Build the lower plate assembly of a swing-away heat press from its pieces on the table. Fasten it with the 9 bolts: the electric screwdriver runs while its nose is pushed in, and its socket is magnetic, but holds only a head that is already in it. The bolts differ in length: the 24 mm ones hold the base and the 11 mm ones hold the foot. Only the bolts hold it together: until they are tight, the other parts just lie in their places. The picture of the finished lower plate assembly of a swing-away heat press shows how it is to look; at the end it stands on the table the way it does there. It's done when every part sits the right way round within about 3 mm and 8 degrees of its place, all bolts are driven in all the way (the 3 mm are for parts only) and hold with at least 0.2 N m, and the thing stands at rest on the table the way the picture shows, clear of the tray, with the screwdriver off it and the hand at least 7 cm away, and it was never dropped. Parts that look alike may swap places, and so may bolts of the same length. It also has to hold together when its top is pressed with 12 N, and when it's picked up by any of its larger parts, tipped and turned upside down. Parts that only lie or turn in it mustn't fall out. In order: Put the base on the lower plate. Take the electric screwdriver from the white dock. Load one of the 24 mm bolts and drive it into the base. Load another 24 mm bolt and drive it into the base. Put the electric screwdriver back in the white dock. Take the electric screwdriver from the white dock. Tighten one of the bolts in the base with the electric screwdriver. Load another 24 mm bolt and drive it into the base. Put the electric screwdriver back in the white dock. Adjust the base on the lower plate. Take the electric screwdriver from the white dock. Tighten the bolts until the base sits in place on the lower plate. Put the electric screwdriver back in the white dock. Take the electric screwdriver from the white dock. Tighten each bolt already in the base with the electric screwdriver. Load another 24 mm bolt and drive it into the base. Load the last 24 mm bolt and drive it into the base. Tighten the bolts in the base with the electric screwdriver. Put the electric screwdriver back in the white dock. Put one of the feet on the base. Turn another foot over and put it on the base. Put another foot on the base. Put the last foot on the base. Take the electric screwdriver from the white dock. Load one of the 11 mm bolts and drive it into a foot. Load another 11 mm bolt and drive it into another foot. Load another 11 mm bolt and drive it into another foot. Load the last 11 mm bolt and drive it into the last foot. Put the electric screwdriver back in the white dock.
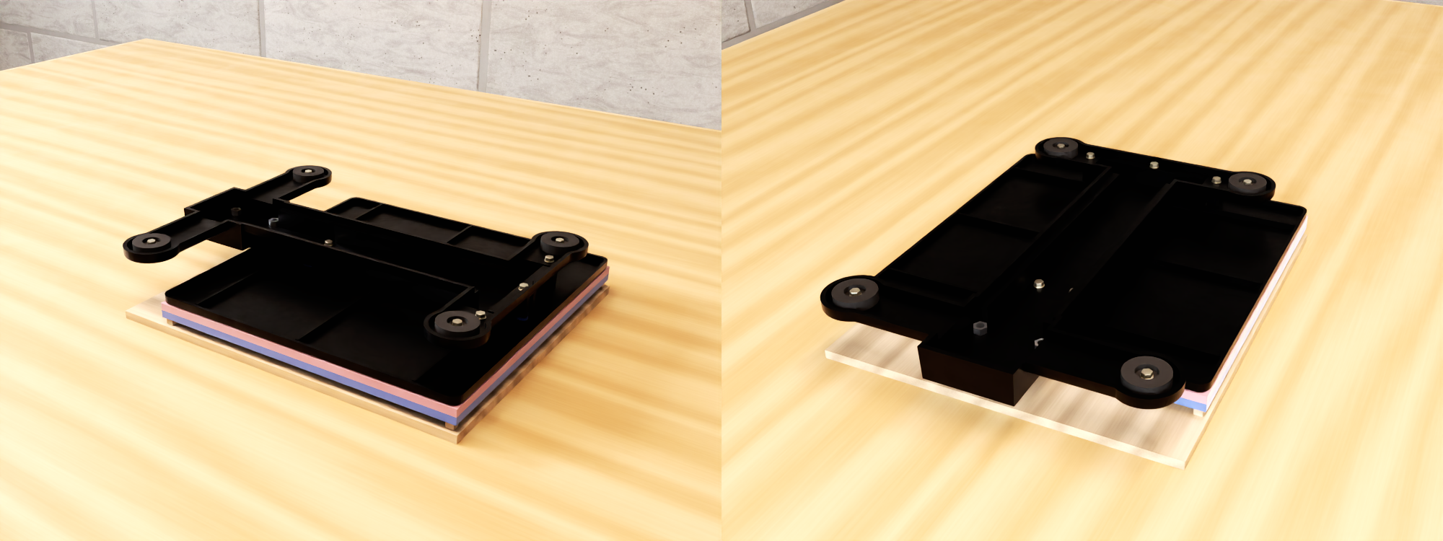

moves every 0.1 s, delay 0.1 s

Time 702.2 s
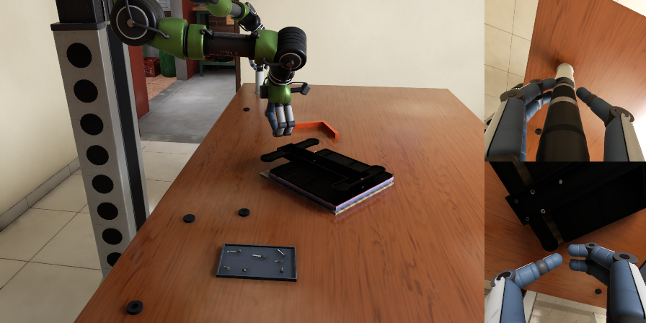C525 R519596497502600495533495406007t500487629i512512630m488512630e439523487 L516596712498600502600502508036t500528645i512475647m488474646e463512637

Li500497500m500497500
Lt500502500i500498500m500498500
Lt500508500i500493500m500493500
L499499499
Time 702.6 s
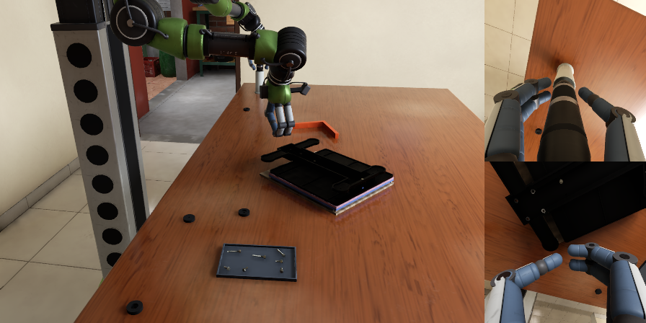C525 R519596497502600495533495406007t500487629i512512630m488512630e439523487 L516596712498600502600502508045t500531646i512469647m488470647e463512637

hold
hold
hold
Lt500502500i500499500m500498500
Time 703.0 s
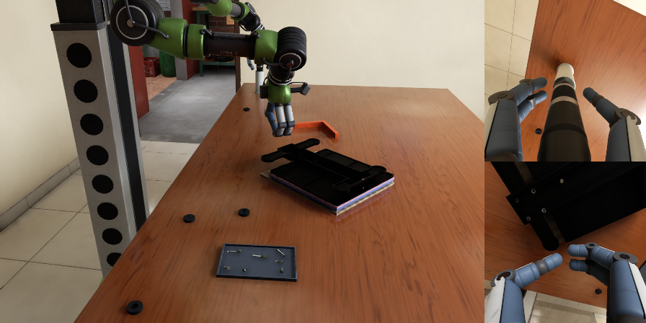C525 R519596497502600495533495406007t500487629i512512630m488512630e439523487 L516596712498600502600502508055t500537646i512464647m488464647e463512637

L499497499t500503500i500497500m500497500
L499495499t500502500i500499500m500498500
L499488499t500508500i500492500m500492500
L499482499t500502500i500498500m500498500
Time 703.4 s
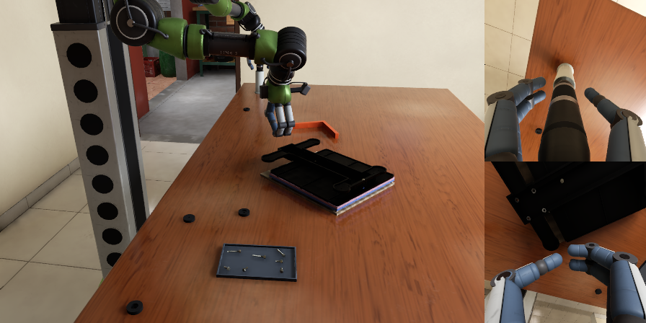C525 R519596497502600495533495406007t500487629i512512630m488512630e439523487 L516596712498600502600502508059t500539646i512463647m488462646e463512636

L499471499t500509500i500491500m500491500
L499461499t500502500i500498500m500498500
L499451499t500509500i500490500m500490500
L500444499t500504500i500498500m500498500
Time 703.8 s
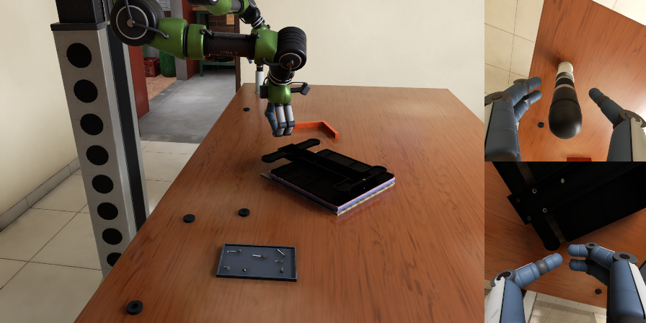C525 R519596497502600495533495406007t500487629i512512630m488512630e439523487 L516585712498600503600502508074t500546646i512455647m488455647e462514634

L499442499t500509500i500490500m500491500
L499442499t500507500i500497500m500497500
L499449499t500509500i500490500m500490500
L499460499t500510500i500488500m500488500
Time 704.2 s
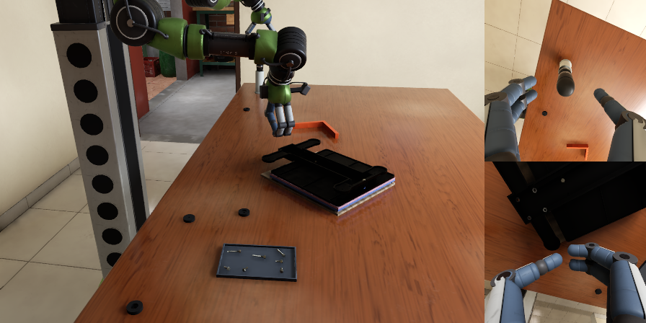C525 R519596497502600495533495406007t500487629i512512630m488512630e439523487 L516568712498600503600502508091t500556646i512448647m488448647e461514632

L499474499
hold
hold
hold
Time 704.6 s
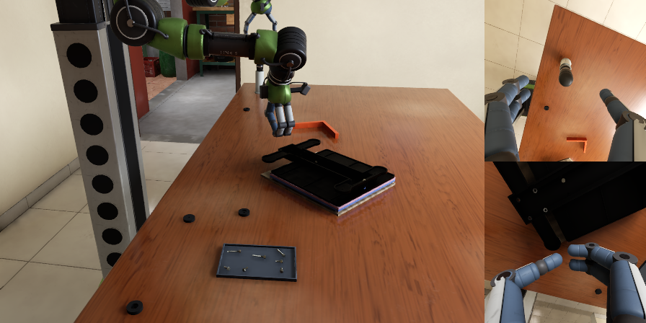C525 R519596497502600495533495406007t500487629i512512630m488512630e439523487 L516562712498600503600502508109t500563646i512437647m488438647e461514633

hold
hold
hold
hold
